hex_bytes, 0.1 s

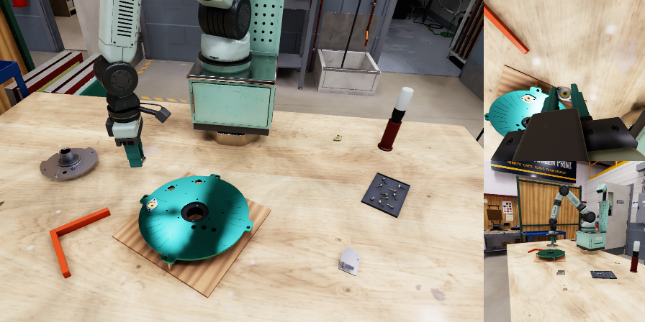R -251 489 613, 1 100 2, -13 -1 99, 26. Camera 600, 2 62 78, 100 -3 0

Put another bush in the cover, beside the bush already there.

73F78B8378167FB7E7FEA
